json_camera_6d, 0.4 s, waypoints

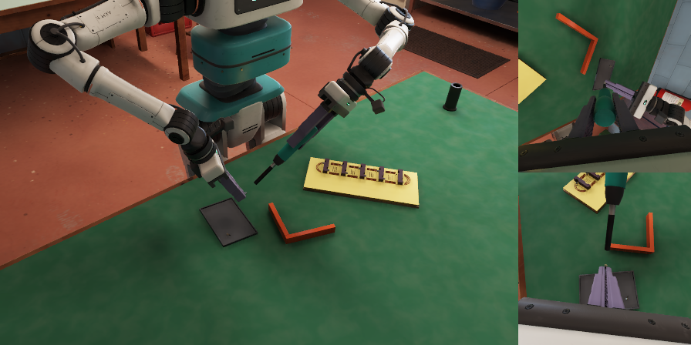R -51 55 1173, 45 60 67, 28 61 -74, 2. L 91 -74 1131, -68 69 26, -40 -6 -91, 35. Base. Camera 854, 1 -78 -63
{"right": {"position": [-0.051, 0.055, 1.173], "rotation": [0.849, -0.517, -0.107, 0.281, 0.614, -0.738], "gripper": 0.002}, "left": {"position": [0.091, -0.074, 1.131], "rotation": [0.614, 0.724, -0.314, -0.401, -0.056, -0.915], "gripper": 0.035}, "base": [0.000, 0.000, 0.000]}

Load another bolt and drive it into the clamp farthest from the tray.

{"right": {"position": [-0.049, 0.049, 1.174], "rotation": [0.813, -0.573, -0.103, 0.332, 0.602, -0.726], "gripper": 0.003}, "left": {"position": [0.091, -0.075, 1.131], "rotation": [0.615, 0.725, -0.310, -0.402, -0.050, -0.914], "gripper": 0.024}, "base": [0.000, 0.000, 0.000]}
